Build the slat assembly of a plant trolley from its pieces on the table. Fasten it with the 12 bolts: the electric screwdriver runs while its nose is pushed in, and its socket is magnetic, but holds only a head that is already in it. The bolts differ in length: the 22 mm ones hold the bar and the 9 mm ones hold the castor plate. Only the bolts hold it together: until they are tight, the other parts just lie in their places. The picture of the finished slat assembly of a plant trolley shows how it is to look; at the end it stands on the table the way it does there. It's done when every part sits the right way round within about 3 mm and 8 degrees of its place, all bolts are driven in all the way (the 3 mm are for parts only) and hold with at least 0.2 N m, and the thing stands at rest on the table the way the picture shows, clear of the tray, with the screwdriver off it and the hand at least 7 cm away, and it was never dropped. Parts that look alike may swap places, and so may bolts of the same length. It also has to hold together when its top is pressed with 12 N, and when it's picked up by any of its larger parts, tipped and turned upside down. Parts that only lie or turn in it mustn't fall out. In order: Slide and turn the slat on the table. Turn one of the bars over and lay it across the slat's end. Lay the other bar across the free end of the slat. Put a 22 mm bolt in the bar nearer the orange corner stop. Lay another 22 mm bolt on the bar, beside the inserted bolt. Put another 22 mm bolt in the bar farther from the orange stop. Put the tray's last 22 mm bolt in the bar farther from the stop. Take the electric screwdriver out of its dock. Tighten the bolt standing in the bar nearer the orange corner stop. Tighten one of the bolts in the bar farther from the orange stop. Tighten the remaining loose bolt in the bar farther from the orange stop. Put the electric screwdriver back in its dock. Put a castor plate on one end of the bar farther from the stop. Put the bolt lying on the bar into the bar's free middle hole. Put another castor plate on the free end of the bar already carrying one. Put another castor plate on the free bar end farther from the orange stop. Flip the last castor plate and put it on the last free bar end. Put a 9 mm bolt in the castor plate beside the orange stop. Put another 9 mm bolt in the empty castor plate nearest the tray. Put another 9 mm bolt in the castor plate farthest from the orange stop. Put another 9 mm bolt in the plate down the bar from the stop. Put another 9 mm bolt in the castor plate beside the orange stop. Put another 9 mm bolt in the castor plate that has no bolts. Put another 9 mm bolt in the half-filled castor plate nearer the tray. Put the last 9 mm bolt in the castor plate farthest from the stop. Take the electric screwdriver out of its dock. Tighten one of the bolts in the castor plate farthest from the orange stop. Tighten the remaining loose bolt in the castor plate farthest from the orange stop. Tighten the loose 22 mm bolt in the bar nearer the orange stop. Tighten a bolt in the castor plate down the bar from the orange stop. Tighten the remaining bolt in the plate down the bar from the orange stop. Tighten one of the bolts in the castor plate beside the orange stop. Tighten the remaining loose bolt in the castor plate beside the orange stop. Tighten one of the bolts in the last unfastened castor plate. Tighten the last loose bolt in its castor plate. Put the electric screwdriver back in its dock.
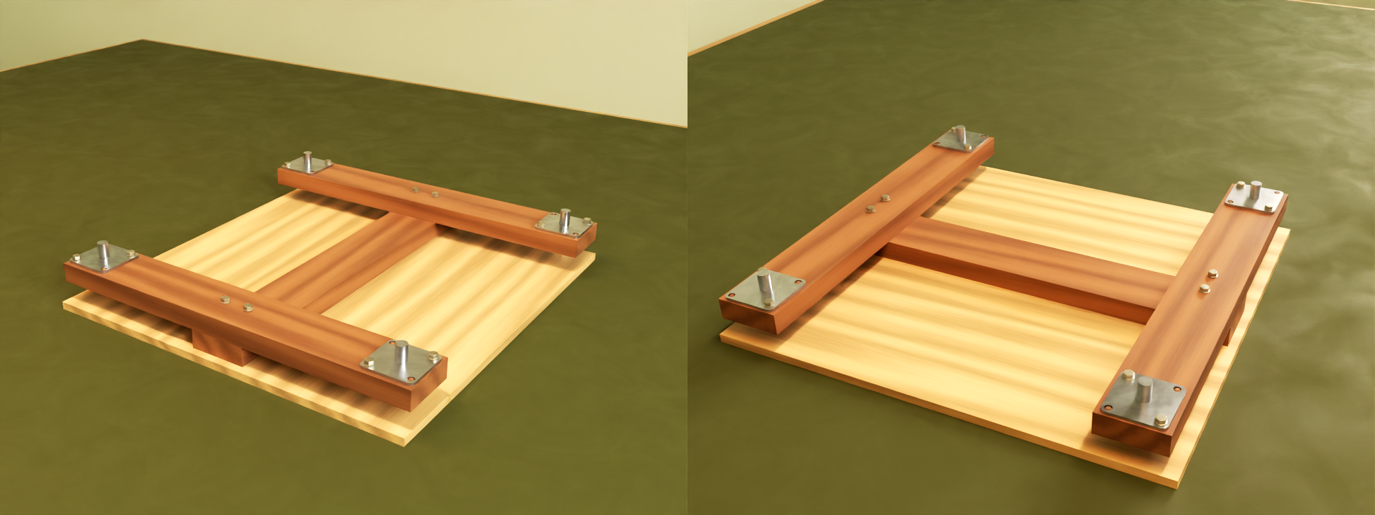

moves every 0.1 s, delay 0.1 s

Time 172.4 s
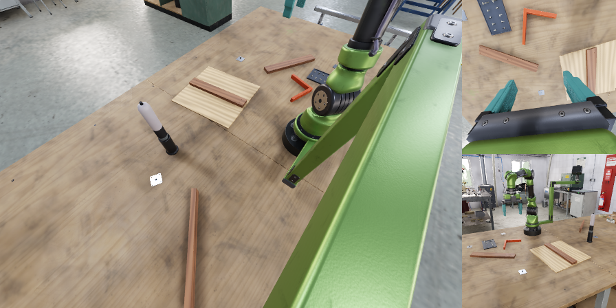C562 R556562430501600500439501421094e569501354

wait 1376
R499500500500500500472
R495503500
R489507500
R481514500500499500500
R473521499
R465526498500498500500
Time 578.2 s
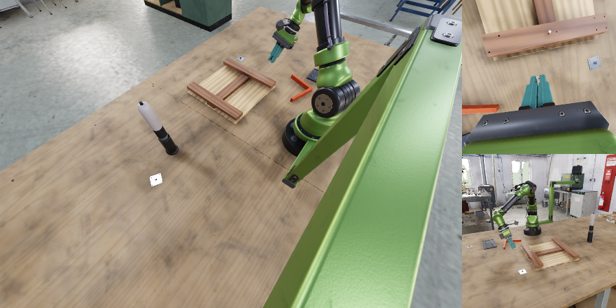C562 R546614442459590486430479568006e549522387

R452496491481494505500
R458499491483495504500
R468503492487496503500
R478507494491497501500
R487508496495499501500
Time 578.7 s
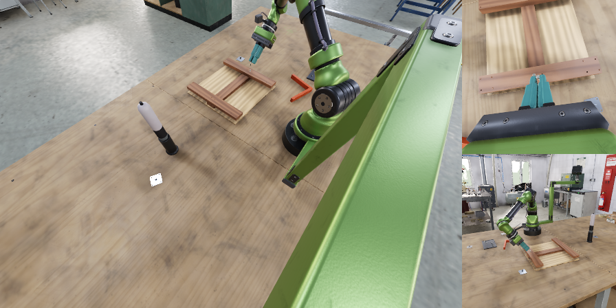C562 R524614438456578455424495565006e544533394

R494508498
R498505500500500500500
R499502500
hold
hold
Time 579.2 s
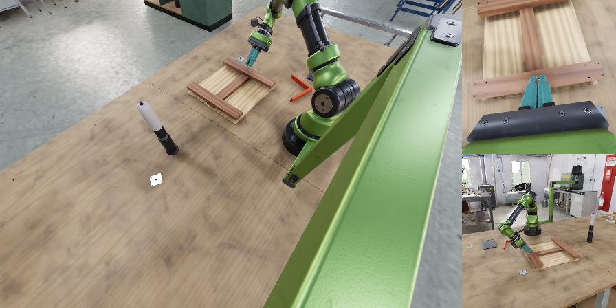C562 R521617437456577453424497565006e543536396

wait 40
R500500500499500499500
R499499501498500498500
R498499501497500497500
R499499501497500497500
R499499500498500498500
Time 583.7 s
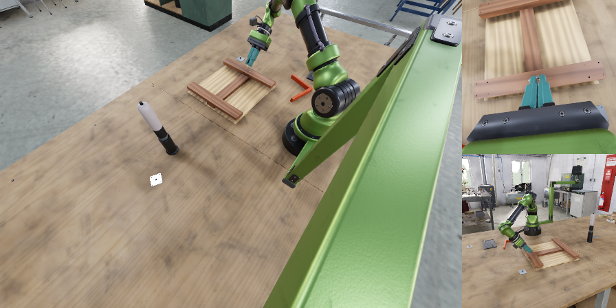C562 R521616437458576451424500565006e543537397

R500500500
hold
hold
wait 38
R500501500
R500502501
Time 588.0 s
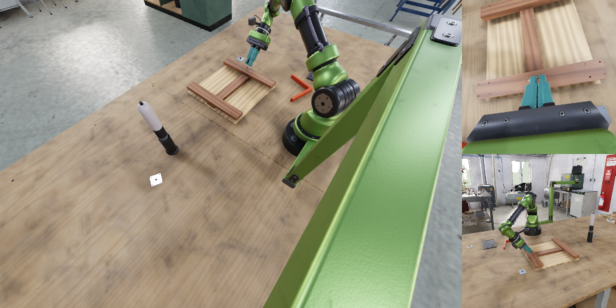C562 R521616437460576449424503565006e542538397

R500503501
R500503500
R499502499
R499501499
R501501499
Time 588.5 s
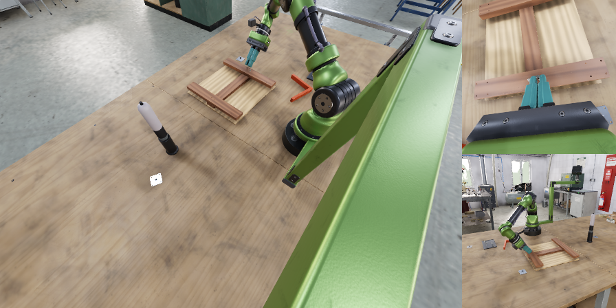C562 R520618438460576449424503565006e542539397

hold
R501500501
R500500502
R499501501
R499501499
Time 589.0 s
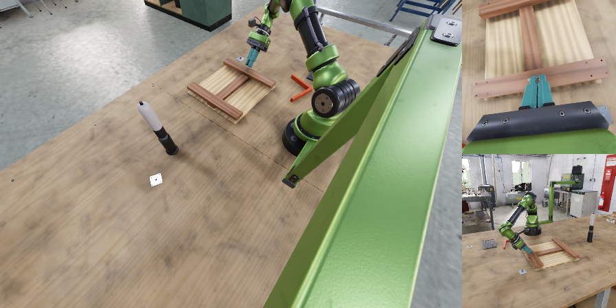C562 R521618438460576450424503565006e542539397

R500501499
hold
hold
hold
hold
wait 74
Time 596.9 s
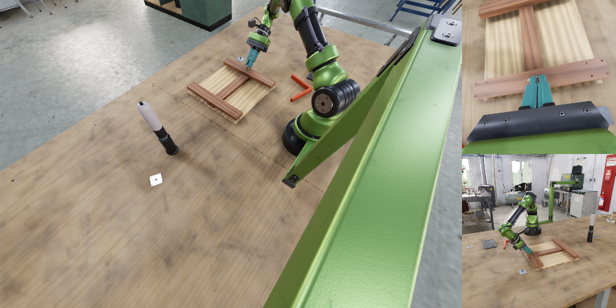C562 R521618437460576449424503565006e542539397

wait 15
R500501500500500500514
R500501500500500500504
R500500500
R501497501500500499500
R502493501499501498500
R508490503496504496500
R516489505492508492500
R526491507487514486500
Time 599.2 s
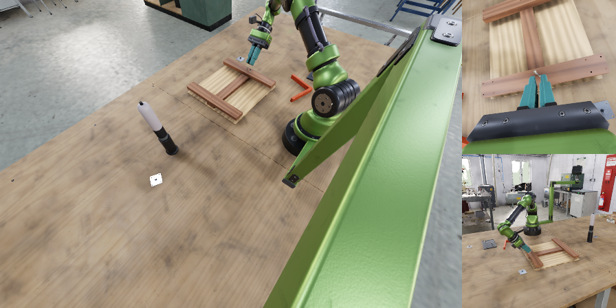C562 R523615438461576448427509568010e543539398

R535494509483519481500
R543497508480522477500
R548500507479523475500
R548502507479524475500
R547502507480524475500e540521516
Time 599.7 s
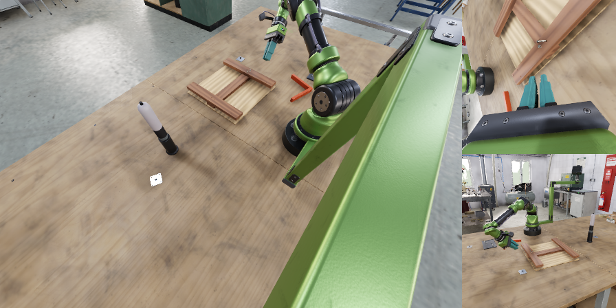C562 R545613443468570436470557577010e552547405

R547502504482524475500e546515512
R549502502484525475500e546511507
R549503500486525475500
R549503499488525475500
R548504496490526475500e527501498
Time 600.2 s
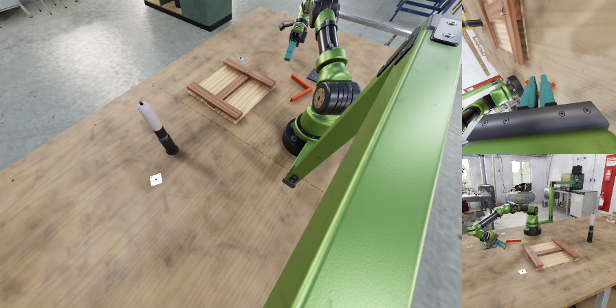C562 R571614444468564430536576553010e574555411

R547503495492526476500
R546503494494527476500
R545504493496527476500
R544505491498527476500
R543505489499528476500
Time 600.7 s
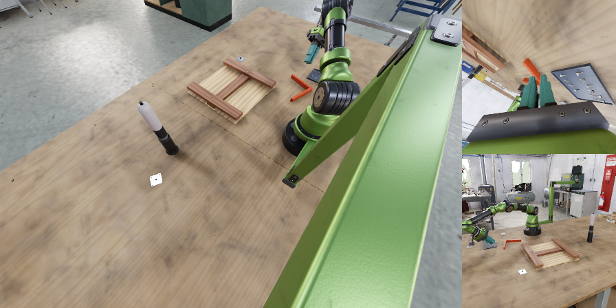C562 R597616441465572440584552513010e582554410

R542504487501529476500
R541504486502530477500
R539506485503530478500e485501501
R537508484504529479500
R531507486504524482500
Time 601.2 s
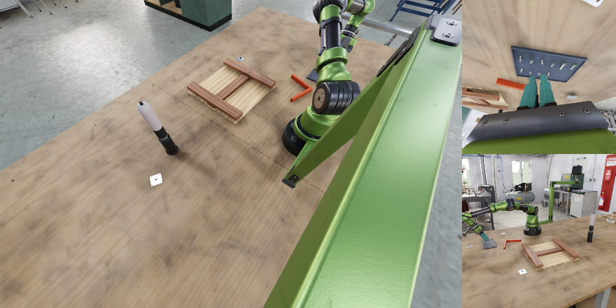C562 R619619433471588461591513461010e577551410

R525506490503519487500
R516505494502512492500
R508505496501507495500
R503504498
hold
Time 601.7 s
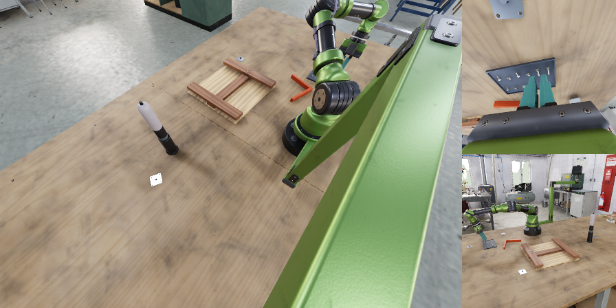C562 R629622429479594472579499438010e573554411

R500500500
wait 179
R500501500
R499505500
R497510499
R497513499501500500500
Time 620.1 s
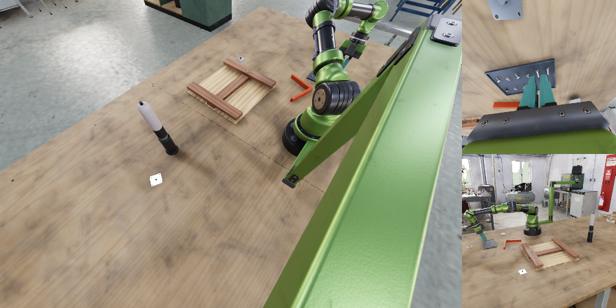C562 R629623429479594472579499439010e573555411

R498512499
R499509500
R499506500
hold
R500501500
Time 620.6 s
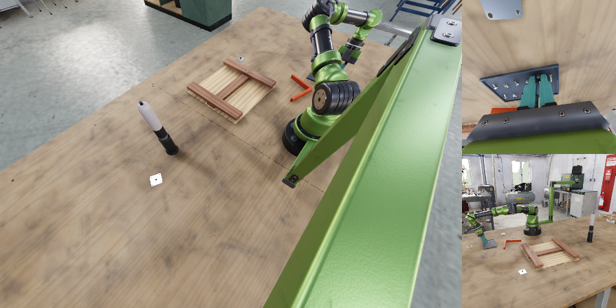C562 R628628428479594473579500439010e571558412

R500501500500500501490
hold
R500501500500500500500
hold
hold
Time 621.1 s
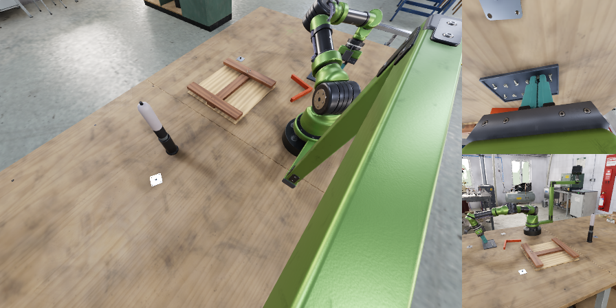C562 R628628428479594473579500439006e572558412

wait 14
R500500500500499500500
R500498500500498500500
R500495500501494500500
R500493499502487499500
R501494498502479499500
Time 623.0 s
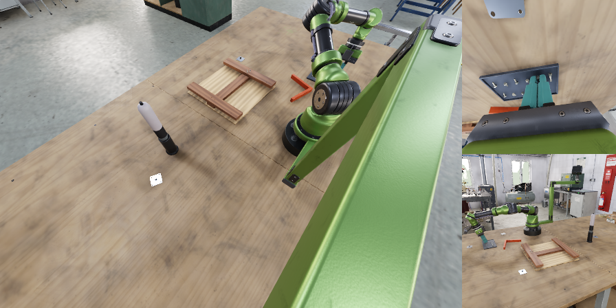C562 R628627428480594473582501442006e571557412

R502495498502471499500
R502497497502466499500e482492496
R502499497501463499500
R502500497499464499500
R501501498498468499500
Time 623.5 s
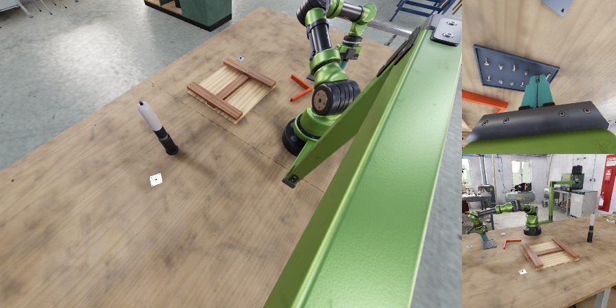C562 R629625427498595470600500495006e563552410

R500503499497474499500
R500505499497482499500
R501506499498489500500
R500506499500495500500
R500504500
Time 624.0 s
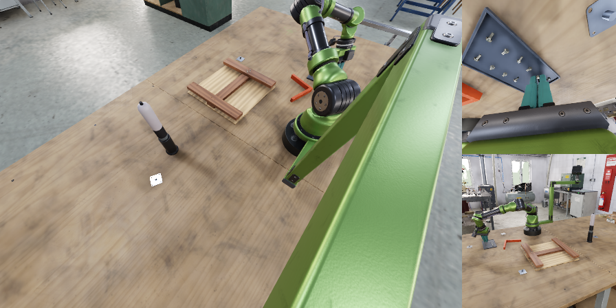C562 R630627426513594468593500537006e558550408

R500502500
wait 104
R500500500500500500514
R500500500500500500504
R500499500
R500496500
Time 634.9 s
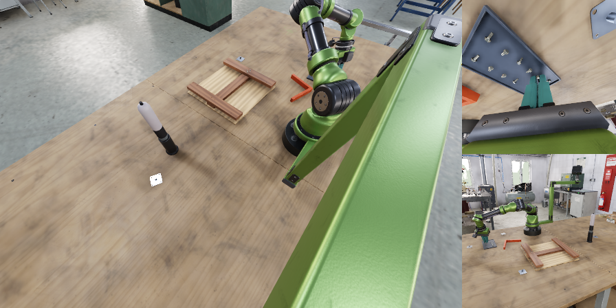C562 R630628426513594468593500538006e558551408

R500491500498500499500
R500485500494500498500
R500481500490500496500
R500479500485500494500
R500480500483500493500
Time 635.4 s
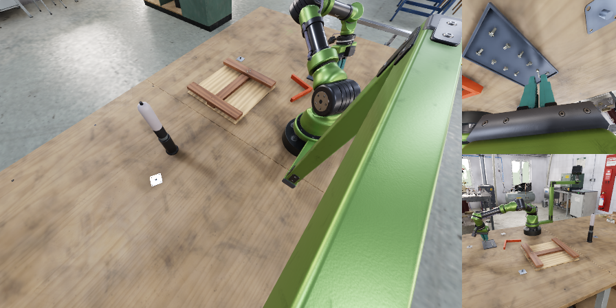C562 R630622426516591461592500538010e557550408

R501486500483500493500
R501492500486500494500
R500497500491500497500
R500500499496500499500
R500501499
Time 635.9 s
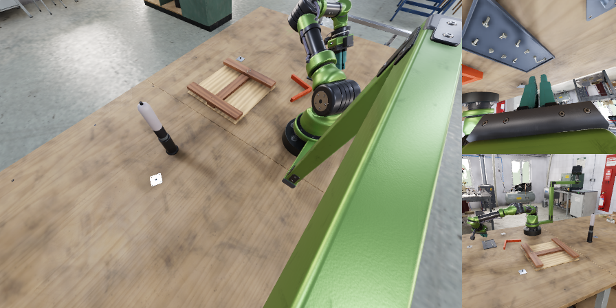C562 R630615426525575439592500538010e559557410

hold
hold
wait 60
R500501500
R500505500498500499500
R500511501496500498500
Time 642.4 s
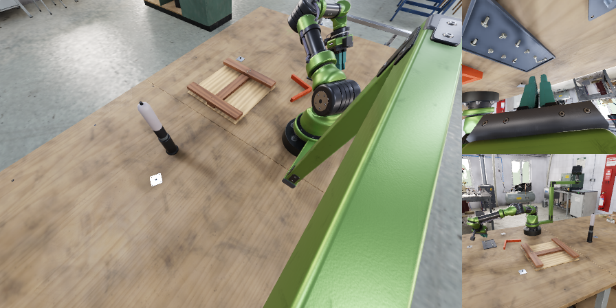C562 R630616426526574438592500538010e559558411

R500517501495500498500
R500520501494500498500
R500518500495500498500
R500514500
R500509500
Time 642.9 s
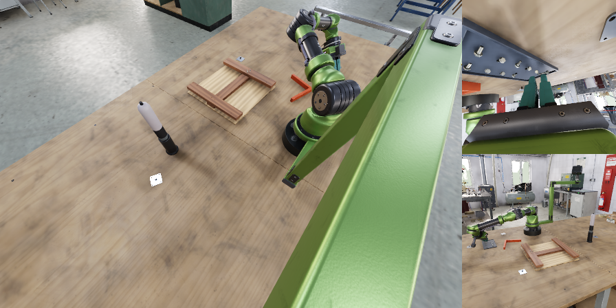C562 R630625427528567431592500538010e561566412

R500505499500500500500
hold
hold
R500500500500500500490
hold
hold
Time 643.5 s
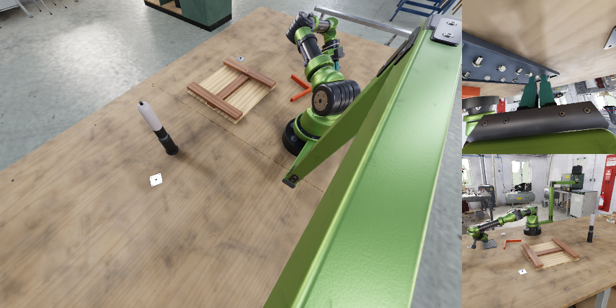C562 R630627426528567431593500538010e561568413

hold
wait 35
R499499501
R499496501
R497492501
R491488504501497502500
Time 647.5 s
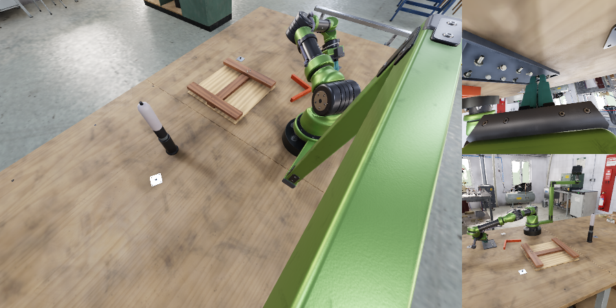C562 R629626427528567431593500538006e561567413

R483485508503494504500
R473484512505491506500
R464485516506489508500
R457488518507487510500
R453490517507485511500e470478483
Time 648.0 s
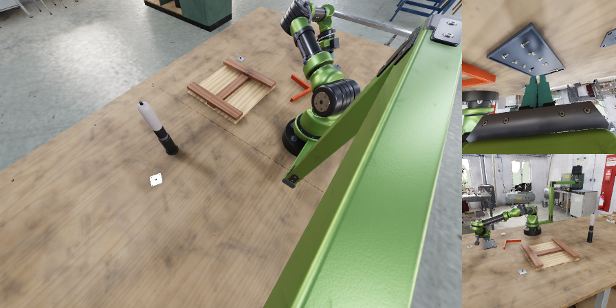C562 R618618432531574440587505550006e551558409

R451490515507484511500
R450489513507484511500
R449490510506484512500
R450491507506484512500
R450491505505484513500
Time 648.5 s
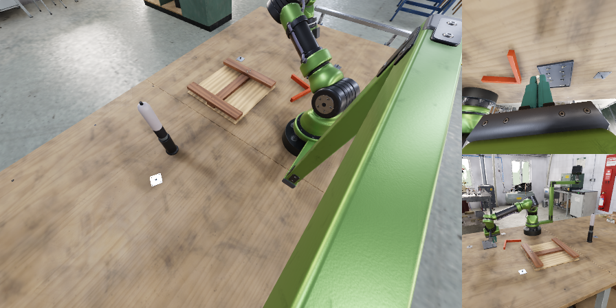C562 R591613439529587460566513574006e536544397

R449491502505484513500
R448492498505484513500
R446494495504483513500
R446495492503483513500
R447495489503483514500
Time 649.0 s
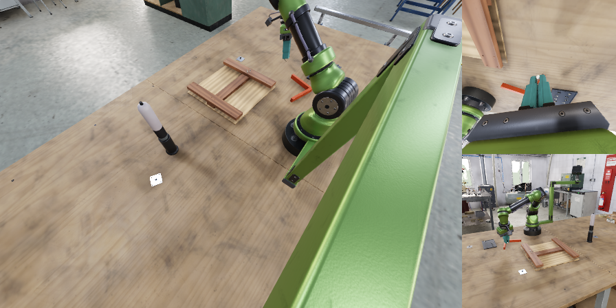C562 R562609440516596476535517592006e529531383

R449496486502483514500
R450497484502483514500
R451498481501483514500
R451499479501482514500e501488480
R452500476501482514500
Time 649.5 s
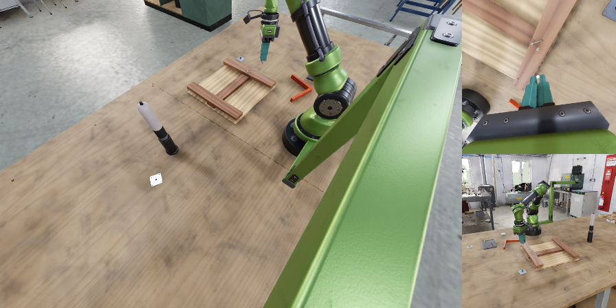C562 R534607431498598482499518598006e529521370

R453500472500482514500
R454501469499483515500
R456502466498483515500
R458503465498482514500
R460504463497482514500
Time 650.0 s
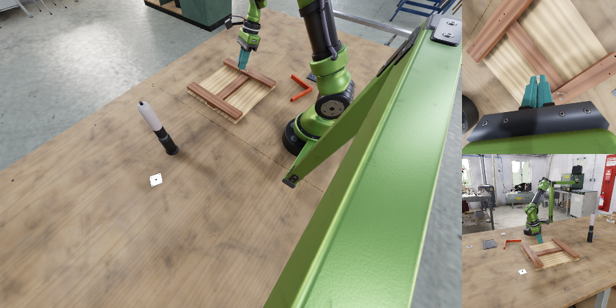C562 R509607416478595478461513591006e531515361

R462504460497483514500
R465505458496483514500
R469507460496484513500
R475508464497486511500e494503497
R482510472497490509500
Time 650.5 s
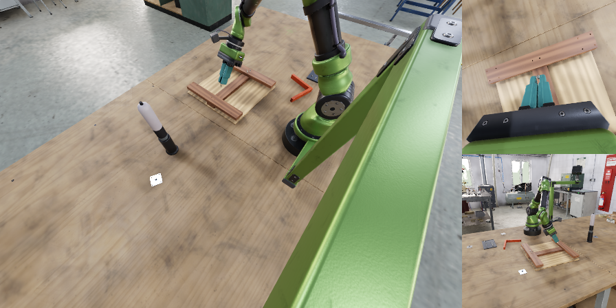C562 R489610394464585462432504573006e532514358

R489512480498494506500
R495511491499497503500
R499508498
R500504501
hold
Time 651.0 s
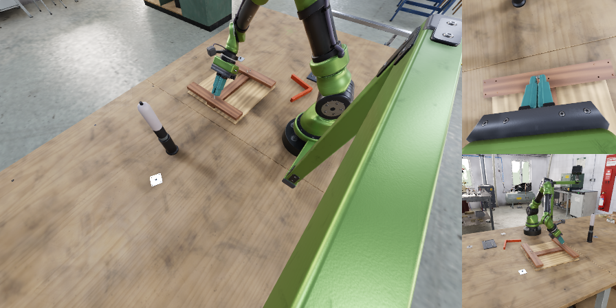C562 R483616385461581456424499565006e528516359

hold
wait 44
R500502501
R500503501
R500504501
R500503501
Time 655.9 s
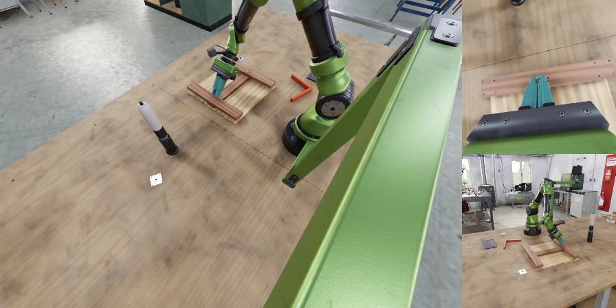C562 R483617385461581456424499565006e528517359

R500502500
R499502499
R500502499
hold
hold
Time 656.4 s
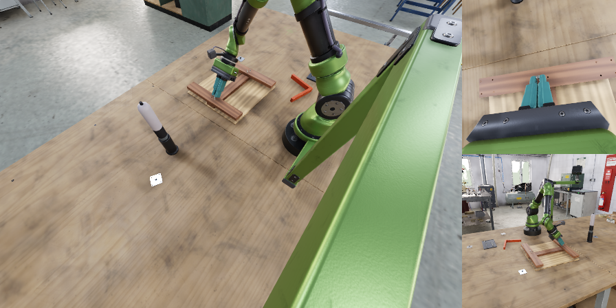C562 R483618385461581456424499565006e527517360

R500500501
R500501501
R500501500
R500501500
R500501500
hold
